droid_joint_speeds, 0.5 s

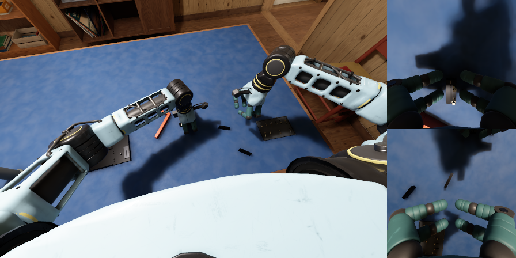R joints 33 73 -45 120 82 -82 35, 386 -267 865, -2 21 -98, 100 9 0, 10, tips 19 -13 109, 19 13 109, -19 13 109, -19 -13 109. L joints 53 5 -78 76 54 -82 67, 432 -69 760, 0 -12 -99, -100 0 0, 25, tips 19 21 109, 19 -21 109, -19 -21 109, -19 21 109. Torso joints 681. Base. Camera 114 -16 1360, 43 -10 -90, -22 -97 0

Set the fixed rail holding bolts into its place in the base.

[0.00, 0.00, 0.00, 0.00, 0.00, 0.00, 0.00, 0.91, 0.000, 0.000, 0.000, 0.000, 0.000, 0.000, 0.000, 0.000, 0.000, 0.000, 0.000, 0.000, 0.00, 0.00, 0.00, -0.01, 0.00, 0.00, 0.00, 0.88, 0.000, -0.014, 0.000, 0.000, 0.014, 0.001, 0.000, 0.014, 0.001, 0.000, -0.013, 0.000, 0.000, 0.000, 0.000, 0.000]
